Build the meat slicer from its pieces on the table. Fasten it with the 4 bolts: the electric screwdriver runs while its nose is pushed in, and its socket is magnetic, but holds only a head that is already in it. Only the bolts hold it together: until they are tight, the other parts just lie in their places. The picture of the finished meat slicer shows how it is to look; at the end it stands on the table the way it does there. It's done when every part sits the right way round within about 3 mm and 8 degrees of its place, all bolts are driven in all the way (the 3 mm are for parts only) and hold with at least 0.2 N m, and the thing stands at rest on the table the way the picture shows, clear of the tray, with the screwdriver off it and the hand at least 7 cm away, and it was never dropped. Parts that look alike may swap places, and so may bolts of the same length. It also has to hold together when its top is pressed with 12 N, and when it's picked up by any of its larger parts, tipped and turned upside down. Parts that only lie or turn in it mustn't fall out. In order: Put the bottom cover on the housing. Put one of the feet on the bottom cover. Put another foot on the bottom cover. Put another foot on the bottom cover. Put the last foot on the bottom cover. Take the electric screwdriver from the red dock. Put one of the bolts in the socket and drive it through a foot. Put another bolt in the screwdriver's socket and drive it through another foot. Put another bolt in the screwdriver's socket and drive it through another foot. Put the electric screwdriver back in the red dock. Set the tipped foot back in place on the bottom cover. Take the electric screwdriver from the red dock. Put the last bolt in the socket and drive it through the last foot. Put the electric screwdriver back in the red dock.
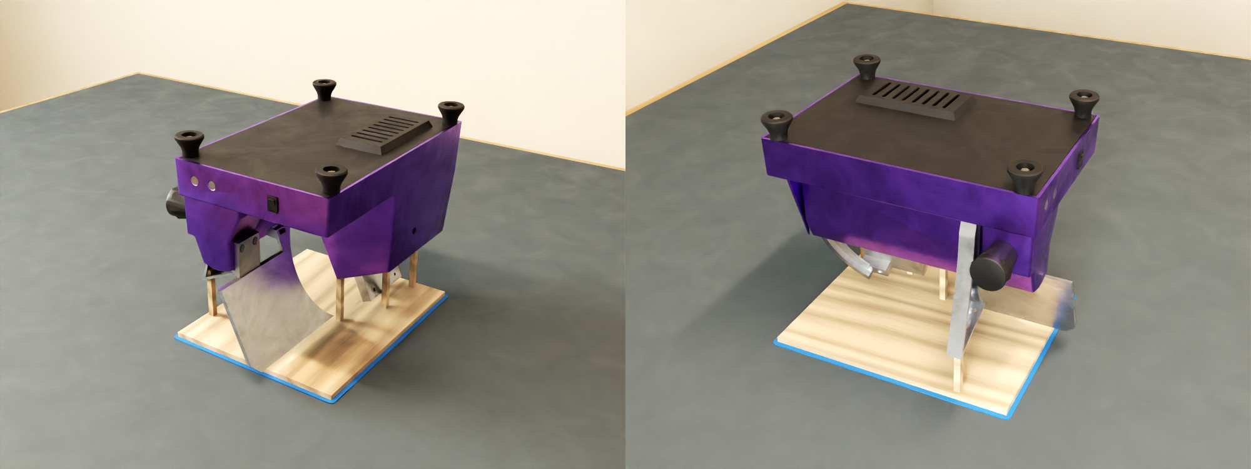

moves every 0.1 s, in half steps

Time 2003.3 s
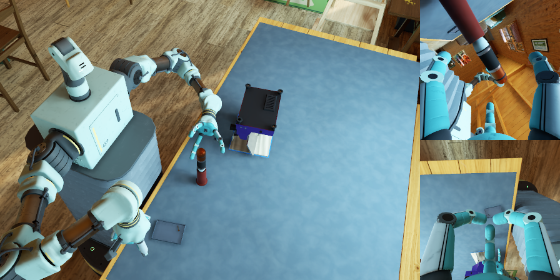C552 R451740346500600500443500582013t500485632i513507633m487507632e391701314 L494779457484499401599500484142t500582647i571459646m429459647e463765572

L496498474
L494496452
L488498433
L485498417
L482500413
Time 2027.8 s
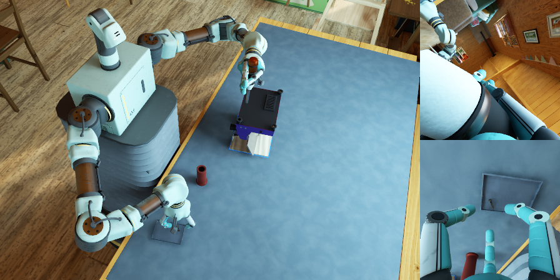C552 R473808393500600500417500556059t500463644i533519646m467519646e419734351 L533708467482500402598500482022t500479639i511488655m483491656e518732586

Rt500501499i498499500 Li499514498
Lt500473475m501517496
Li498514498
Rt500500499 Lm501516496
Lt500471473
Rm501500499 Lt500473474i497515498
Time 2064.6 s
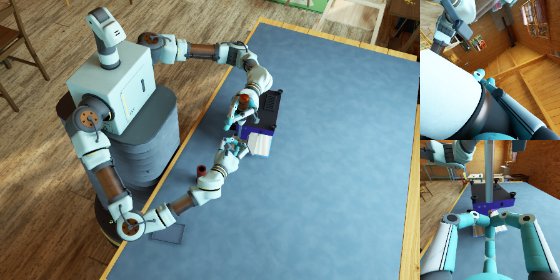C552 R529765453547512588574550454000t500491631i507504631m493504630e438769372 L519718436454499411589501454017t500482641i513487656m489495653e529741553

Lt501472474
Lt501473474i497514497
Lt501474476m497513499
Lt501473475m496513499
Lt501473475i499513498m496513499
Lt501470473i499513498m498514498
Lt501470473m498514498
Lt501470472m501516497
Lt501471473i499513498m502516497
Lt501472474m503517497
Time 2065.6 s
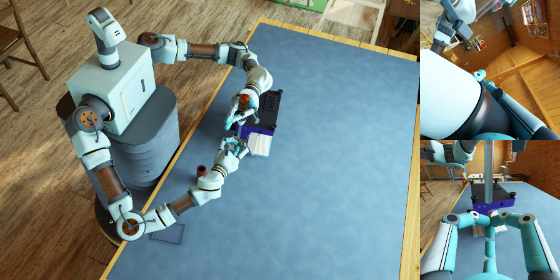C552 R529765453547511588574550454000t500491631i507504631m493504630e438769372 L519718436454499411589501454023t500482642i511488655m479489657e529741553

Lt501472473i500513498m504517496
Lt501471472m504518496
Lt501471473m505518496
Lt501474475i501512499m506518495
Lt501474475i502512500m505518495
Lt501472474m505518495
Lt501472474m505518494
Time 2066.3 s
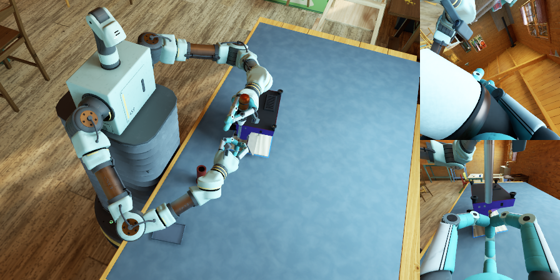C552 R529765453547511588574550454000t500491631i507504631m493504630e438769372 L519718436454499411589501454025t500481641i515486656m481490657e529741553

Lt501472474i499514498
Lt501470472m503517494
Lt501470472i496516497m499514495
Lt501472473i494517497m497513497
Lt501475475m494511499
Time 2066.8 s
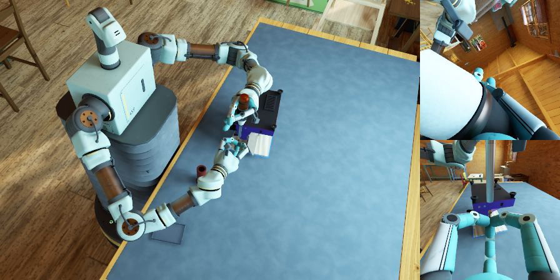C552 R529765453547511588574550454000t500491631i507504631m493504630e438769372 L519718436454499411589501454022t500477637i516485656m489496652e529741553

Lt501475476i495517497m492509501
Lt501476476m492509501
Lt501476477i496517496
Lt501475476i495517496
Lt501476477i495517496m495511500
Lt501476477i495518495
Lt501476478i496517496m497511499
Lt501476478i497516495m501514497
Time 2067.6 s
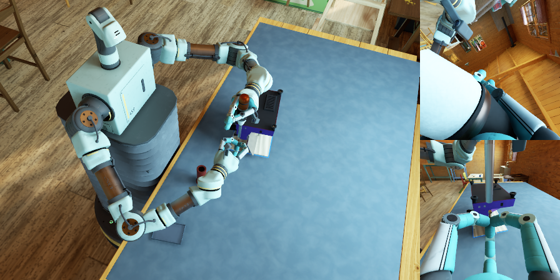C552 R529765453547511588574550454000t500491631i507504631m493504630e438769372 L519718436454499411589501454018t500482642i510489654m484492655e529741553

Lt501475477i500515496
Lt501472475i498514495m500513498
Lt501472475i499513496
Lt501473475i501511498
Lt501475477i504510500
Lt501476478i505509501
Lt501475477
Lt501475477i503509500
Lt501474476m499514498
Lt501475477i502510500
Lt501476478i502510500
Lt501476478
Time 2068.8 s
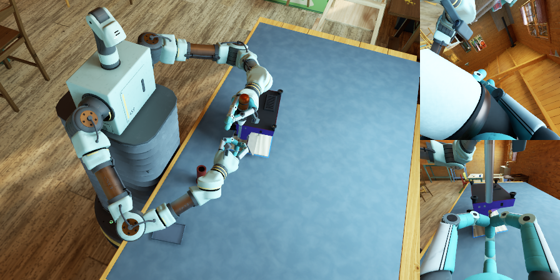C552 R529765453547511588574550454000t500491631i507504631m493504630e438769372 L519718436454499411589501454021t500479640i512489655m484491656e529741553

Lt501476478
Lt501476479i501511499
Lt501476478i501510499m501515497
Lt501474477
Lt501472476i501511499
Lt501474477m500515498
Lt501473476
Lt501472476
Lt501471474m501516497
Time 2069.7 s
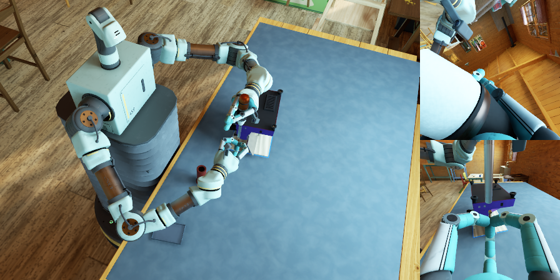C552 R529765453547512588574550454000t500491631i507504631m493504630e438769372 L519718436454499411589501454022t500484643i513487655m480489657e529741553

Lt501471475
Lt501472475i500512499m504517496
R498496502 Lt501473475m506518496
R498488504 Lt501470474m506519496
R497480506 Lt501471474i498513498m507519495
R497478506 Lt501471473m507519495
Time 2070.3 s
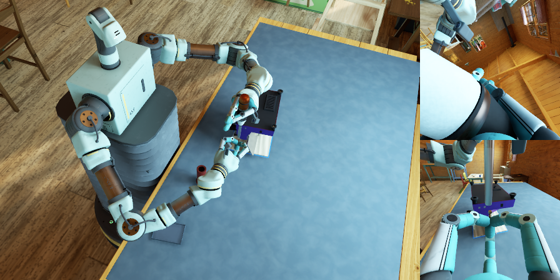C552 R529764453547511588574550454000t500491631i507504631m493504630e438768372 L519718436454499411589501454024t500482642i515486656m481490657e529741553

R496480504 Lt501472474i497513498m507519495
R498486502 Lt501474476i497513498m507519494
R498490500 Lt501474476m505518495
Lt501473475i497514498m507519494
Lt501470473m505518494
